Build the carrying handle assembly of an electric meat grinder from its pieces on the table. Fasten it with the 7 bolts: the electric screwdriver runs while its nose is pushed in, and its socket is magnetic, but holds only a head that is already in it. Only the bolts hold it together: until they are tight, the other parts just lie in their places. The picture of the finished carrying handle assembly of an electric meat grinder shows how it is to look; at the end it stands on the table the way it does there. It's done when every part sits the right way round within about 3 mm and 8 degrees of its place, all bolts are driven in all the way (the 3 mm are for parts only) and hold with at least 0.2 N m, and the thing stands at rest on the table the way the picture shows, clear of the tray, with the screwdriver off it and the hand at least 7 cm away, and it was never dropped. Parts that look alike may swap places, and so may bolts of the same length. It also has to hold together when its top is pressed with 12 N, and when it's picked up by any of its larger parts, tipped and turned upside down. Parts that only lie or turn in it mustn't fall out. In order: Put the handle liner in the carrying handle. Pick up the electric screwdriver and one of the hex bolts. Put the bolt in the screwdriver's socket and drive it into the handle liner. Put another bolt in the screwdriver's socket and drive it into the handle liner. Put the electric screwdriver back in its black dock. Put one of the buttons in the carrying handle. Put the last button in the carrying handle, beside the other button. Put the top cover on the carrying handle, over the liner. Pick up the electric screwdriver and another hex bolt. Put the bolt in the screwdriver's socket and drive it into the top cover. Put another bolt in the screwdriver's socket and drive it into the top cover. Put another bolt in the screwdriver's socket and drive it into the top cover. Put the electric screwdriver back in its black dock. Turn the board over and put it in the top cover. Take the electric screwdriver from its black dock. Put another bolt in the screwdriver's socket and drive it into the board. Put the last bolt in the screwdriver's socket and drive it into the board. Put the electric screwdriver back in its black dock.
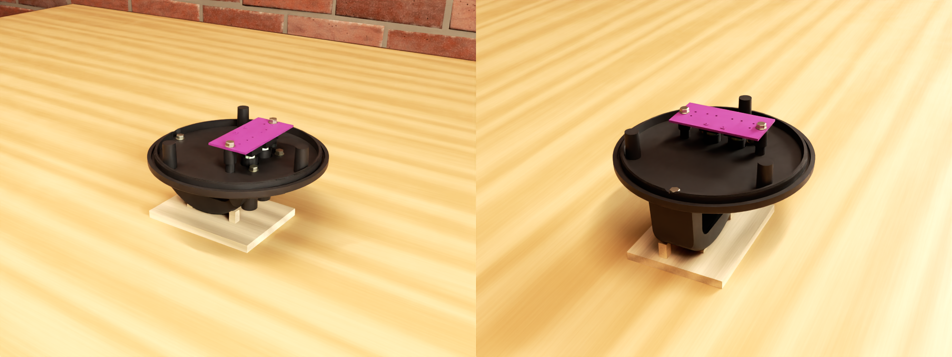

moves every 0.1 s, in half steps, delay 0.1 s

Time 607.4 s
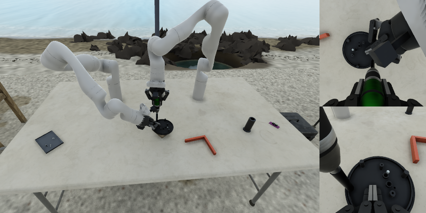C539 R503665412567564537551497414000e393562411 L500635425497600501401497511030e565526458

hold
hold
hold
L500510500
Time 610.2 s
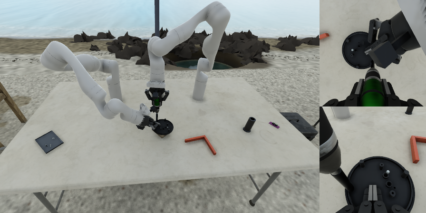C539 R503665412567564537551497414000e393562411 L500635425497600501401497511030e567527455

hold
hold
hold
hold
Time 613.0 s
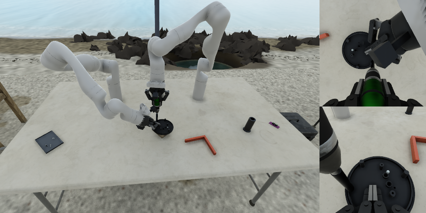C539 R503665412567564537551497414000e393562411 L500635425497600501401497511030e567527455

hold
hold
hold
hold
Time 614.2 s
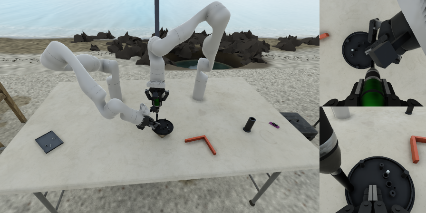C539 R503665412567564537551497414000e393562411 L500635425497600501401497511030e567527455

hold
hold
hold
hold
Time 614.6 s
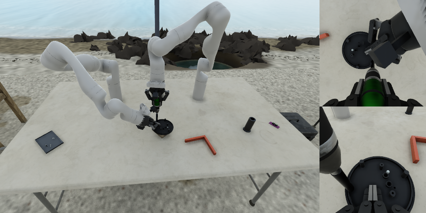C539 R503665412567564537551497414000e393562411 L500635425497600501401497511030e567527455

hold
hold
hold
hold
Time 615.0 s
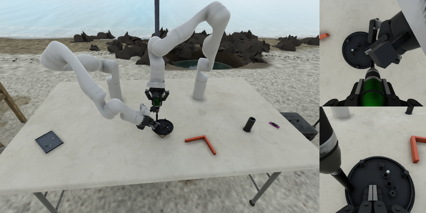C539 R503665412567564537551497414000e393562411 L500635425497600501401497511030e567527455

hold
hold
hold
hold
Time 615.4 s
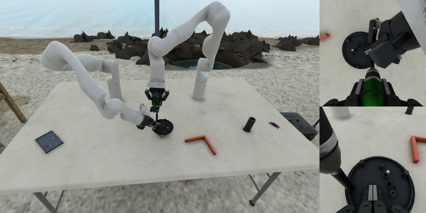C539 R503665412567564537551497414000e393562411 L500635425497600501401497511030e567527455

L502510500
hold
hold
hold
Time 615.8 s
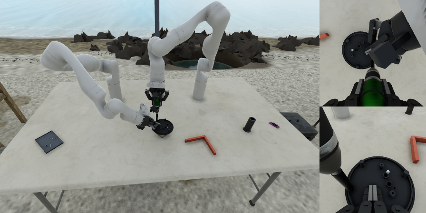C539 R503665412567564537551497414000e393562411 L500636425497600501401497511030e567527455

hold
L502508500
hold
hold
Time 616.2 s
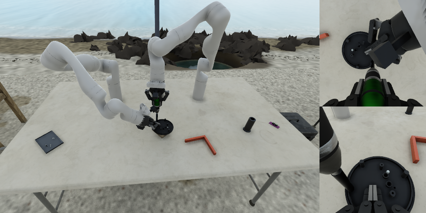C539 R503665412567564537551497414000e393562411 L500636425497600501401497511030e567527455

hold
hold
hold
hold
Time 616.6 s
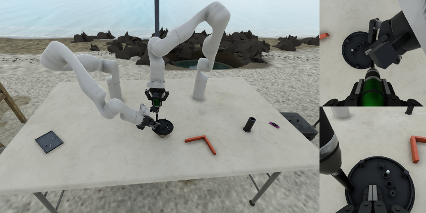C539 R503665412567564537551497414000e393562411 L500636425497600501401497511030e567527455

L502508500
hold
hold
hold
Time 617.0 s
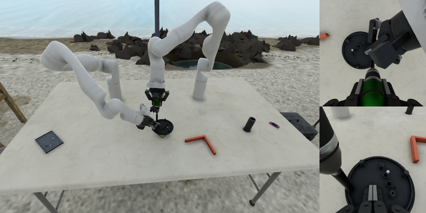C539 R503665412567564537551497414000e393562411 L500636425497600501401497511030e567527455

hold
hold
L502508500
hold
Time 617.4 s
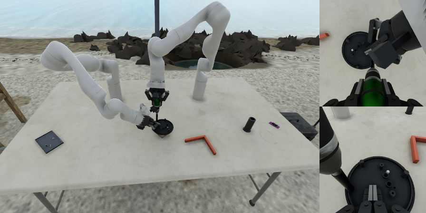C539 R503665412567564537551497414000e393562411 L500636425497600500401497511030e567527455

hold
hold
hold
hold
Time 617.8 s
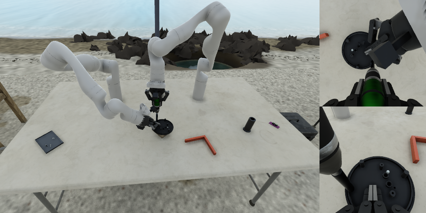C539 R503665412567564537551497414000e393562411 L500636425497600500401497511030e567527455

hold
hold
hold
hold
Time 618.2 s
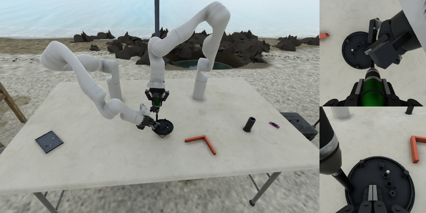C539 R503665412567564537551497414000e393562411 L500636425497600500401497511030e567527455

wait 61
L502510500
hold
L502508500
hold
hold
hold
hold
hold
hold
hold
hold
Le502506492
hold
hold
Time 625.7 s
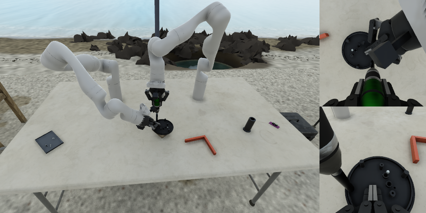C539 R503665412567564537551497414000e393562411 L500636425497600500401497511030e568528454

hold
hold
hold
hold
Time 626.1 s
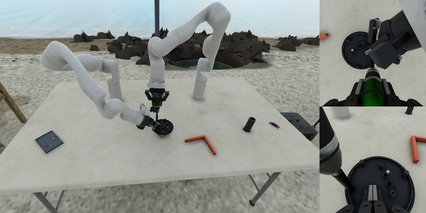C539 R503665412567564537551497414000e393562411 L500636425497600501401497511030e568528454

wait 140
L502504500
L502496500
L502490500
L502488502
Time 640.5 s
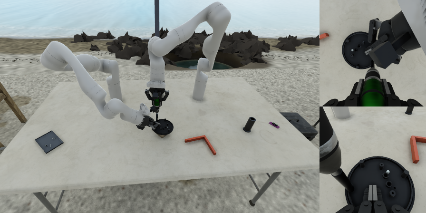C539 R503665412567564537551497414000e393562411 L500635425497600501401497511030e568528454

L500486502
hold
hold
hold
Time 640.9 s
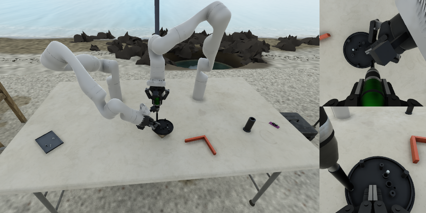C539 R503665412567564537551497414000e393562411 L500634425498600500401498511030e568527455

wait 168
L500500498
hold
L498502498
L498504498
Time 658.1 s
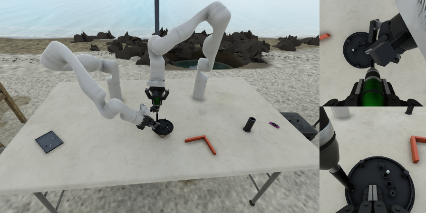C539 R503665412567564537551497414000e393562411 L500634425498600500401498511030e568527454

L500506500
L500506500
hold
hold
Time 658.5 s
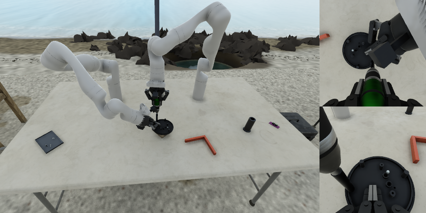C539 R503665412567564537551497414000e393562411 L499635425498600500401498511030e567528454

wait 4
L502506502
L502510502
L502512502
L502512502
L502514502
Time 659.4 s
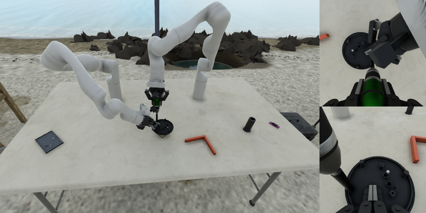C539 R503665412567564537551497414000e393562411 L499635425497600500401497511030e568528454

hold
hold
L504512502
hold
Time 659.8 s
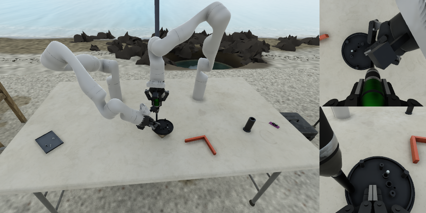C539 R503665412567564537551497414000e393562411 L499636425497600499401497511030e568527454

L506514502
hold
hold
hold
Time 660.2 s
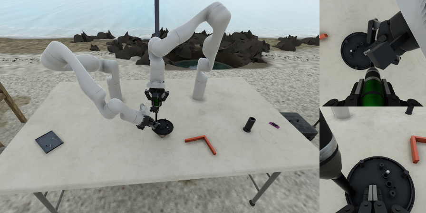C539 R503665412567564537551497414000e393562411 L500637425497600500401497511030e568528454

hold
L502512502
hold
L504512502
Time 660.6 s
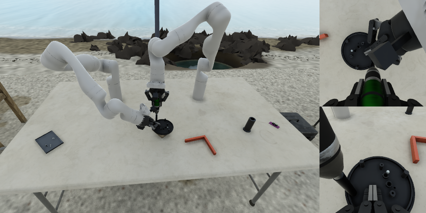C539 R503665412567564537551497414000e393562411 L499637425497600500401497511030e568528454

L504512500
hold
L504512500
L504512502
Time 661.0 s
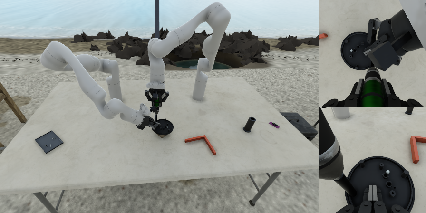C539 R503665412567564537551497414000e393562411 L499637425497600500401497512030e567528454

hold
L504514500
hold
hold
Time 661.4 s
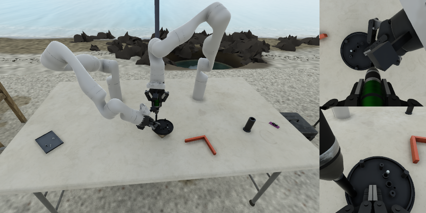C539 R503665412567564537551497414000e393562411 L499637425497600500401497512030e567528454

hold
hold
hold
hold
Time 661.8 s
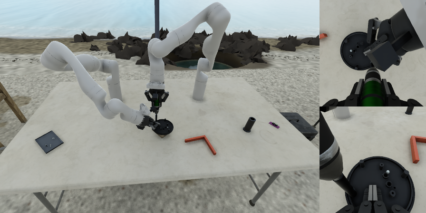C539 R503665412567564537551497414000e393562411 L499637425497600500401497512030e567528454

hold
hold
hold
hold
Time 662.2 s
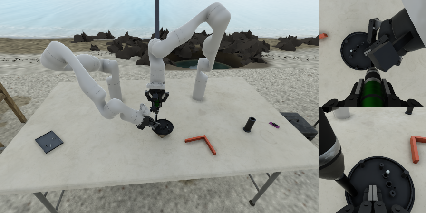C539 R503665412567564537551497414000e393562411 L499638425497600500401497511030e567528453

hold
hold
hold
hold
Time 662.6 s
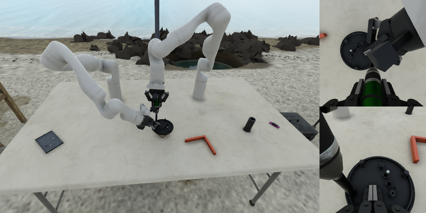C539 R503665412567564537551497414000e393562411 L499638425497600500401497511030e567528453

hold
hold
hold
hold
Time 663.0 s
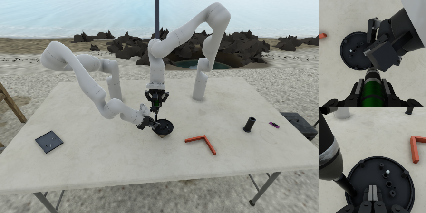C539 R503665412567564537551497414000e393562411 L499638425496600500401496512030e568528453

hold
hold
hold
hold
